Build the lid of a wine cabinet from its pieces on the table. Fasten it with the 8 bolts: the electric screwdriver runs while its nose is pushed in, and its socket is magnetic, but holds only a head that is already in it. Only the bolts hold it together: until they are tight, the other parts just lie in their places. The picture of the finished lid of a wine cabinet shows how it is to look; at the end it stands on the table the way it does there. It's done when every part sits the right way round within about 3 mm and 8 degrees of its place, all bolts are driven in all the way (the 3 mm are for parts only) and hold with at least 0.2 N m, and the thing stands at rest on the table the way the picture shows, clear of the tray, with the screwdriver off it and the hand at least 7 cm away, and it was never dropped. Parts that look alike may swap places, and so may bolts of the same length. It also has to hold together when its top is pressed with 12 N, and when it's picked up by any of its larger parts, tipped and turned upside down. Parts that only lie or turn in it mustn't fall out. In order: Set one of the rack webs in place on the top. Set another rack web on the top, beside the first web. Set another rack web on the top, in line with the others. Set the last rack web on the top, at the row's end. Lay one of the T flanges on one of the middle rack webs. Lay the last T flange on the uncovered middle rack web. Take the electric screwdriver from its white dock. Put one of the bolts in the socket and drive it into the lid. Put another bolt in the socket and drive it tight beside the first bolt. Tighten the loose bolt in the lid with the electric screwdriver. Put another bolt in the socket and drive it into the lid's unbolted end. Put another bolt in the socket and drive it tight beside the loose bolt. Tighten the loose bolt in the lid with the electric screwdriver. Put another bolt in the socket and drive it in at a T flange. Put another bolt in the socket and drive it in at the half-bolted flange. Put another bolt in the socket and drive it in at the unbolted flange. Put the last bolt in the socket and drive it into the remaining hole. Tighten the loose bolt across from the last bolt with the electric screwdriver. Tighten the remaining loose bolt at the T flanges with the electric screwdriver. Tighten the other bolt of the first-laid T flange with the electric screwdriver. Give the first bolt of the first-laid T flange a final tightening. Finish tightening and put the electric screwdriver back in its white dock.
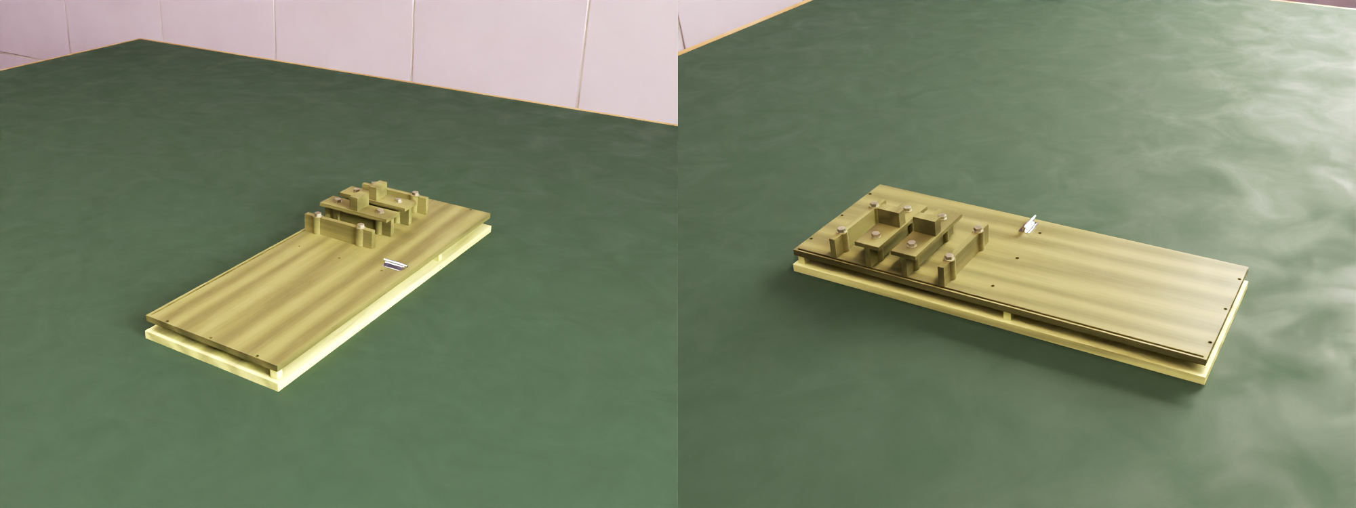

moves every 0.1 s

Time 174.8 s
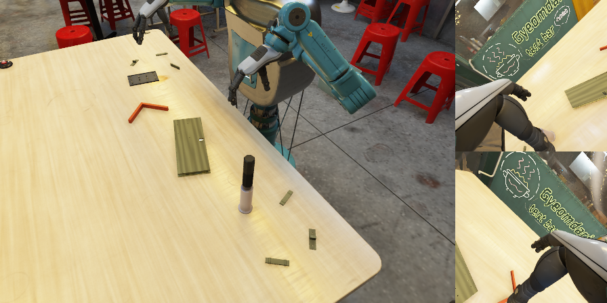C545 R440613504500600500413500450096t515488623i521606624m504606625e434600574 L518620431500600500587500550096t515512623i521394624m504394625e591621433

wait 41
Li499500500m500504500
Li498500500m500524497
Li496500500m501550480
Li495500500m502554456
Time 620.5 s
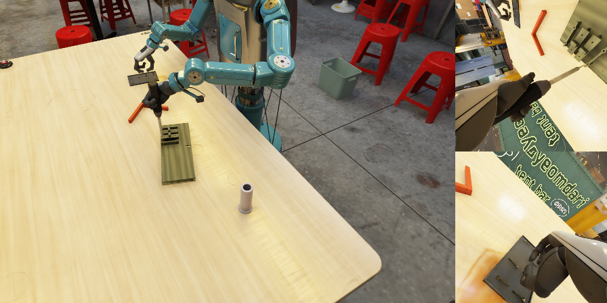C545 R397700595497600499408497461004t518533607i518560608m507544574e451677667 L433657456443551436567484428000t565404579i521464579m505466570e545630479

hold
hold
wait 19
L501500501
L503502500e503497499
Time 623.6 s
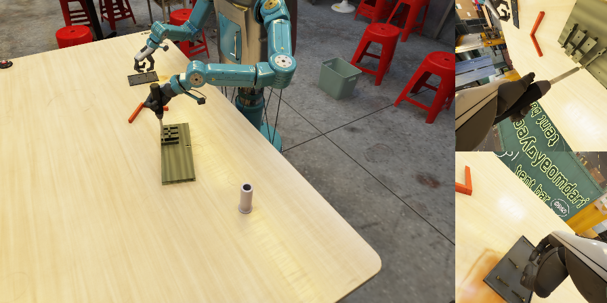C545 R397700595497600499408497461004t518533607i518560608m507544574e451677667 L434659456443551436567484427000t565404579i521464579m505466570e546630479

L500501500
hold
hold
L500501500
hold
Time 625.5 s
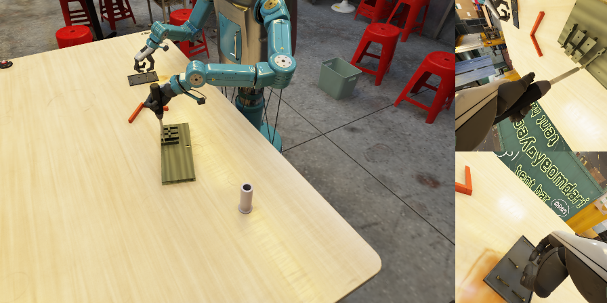C545 R397700595497600499408497461004t518533607i518560608m507544574e451677667 L434659455443551436567484427000t565404579i521464579m505467569e546630479

L500500500
L500498500
hold
hold
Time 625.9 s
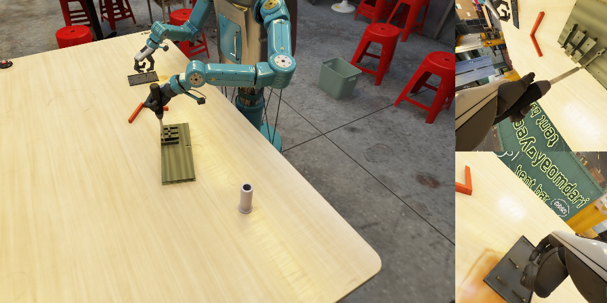C545 R397700595497600499408497461004t518533607i518560608m507544574e451677667 L434659455443551436567484427000t565404579i521464579m505467569e546630479

L501498501
hold
L500498500
hold
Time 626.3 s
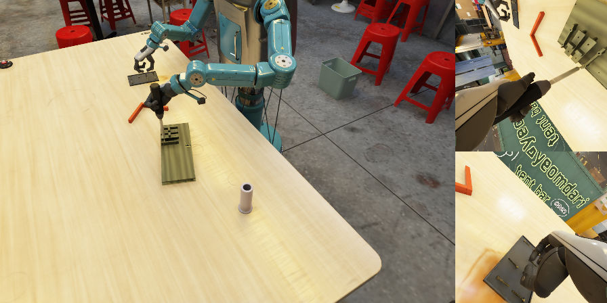C545 R397700595497600499408497461004t518533607i518560608m507544574e451677667 L434659455443551436567484427000t565404579i521464579m505467569e546630479

hold
hold
hold
hold
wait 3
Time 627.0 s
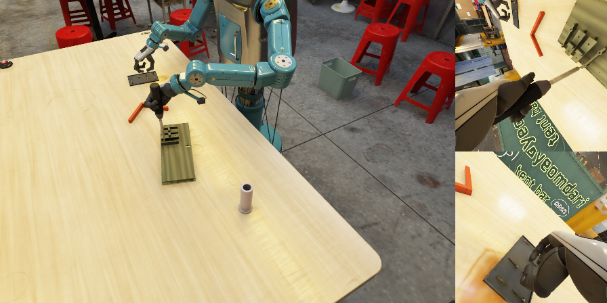C545 R397700595497600499408497461004t518533607i518560608m507544574e451677667 L434659455443551436567484428000t565404579i521464579m505467569e546630479

hold
hold
hold
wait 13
L500500501
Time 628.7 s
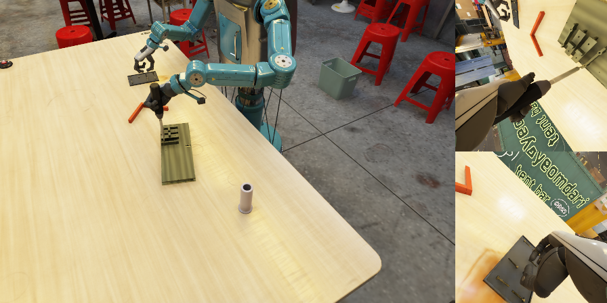C545 R397700595497600499408497461004t518533607i518560608m507544574e451677667 L434659455443551436567484428000t565404579i521464579m505467569e546630479

hold
L500501501
L501501500
L501501500
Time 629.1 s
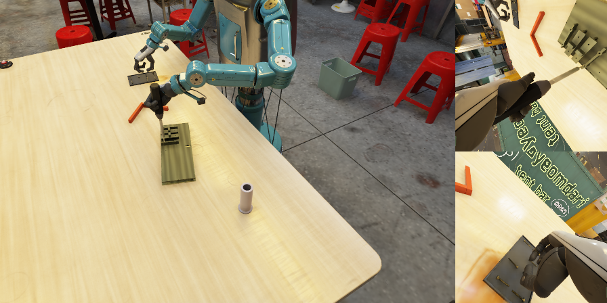C545 R397700595497600499408497461004t518533607i518560608m507544574e451677667 L434659456443551436567484427000t565404579i521464579m505467569e546630479

hold
L500501500
hold
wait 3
L500500500
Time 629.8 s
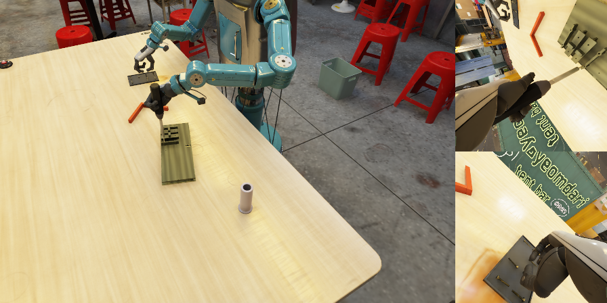C545 R397700595497600499408497461004t518533607i518560608m507544574e451677667 L434659456443551436567484427000t565404579i521464578m505467569e546630479

L500498500
hold
L499498500
hold
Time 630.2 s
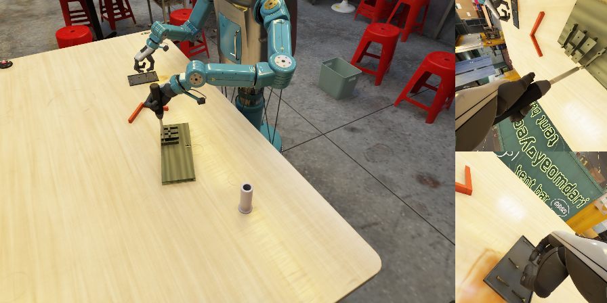C545 R397700595497600499408497461004t518533607i518560608m507544574e451677667 L433659455443551436567484427000t565404579i521464578m505467569e546630479

L500499500
L500500500
L500501500
hold
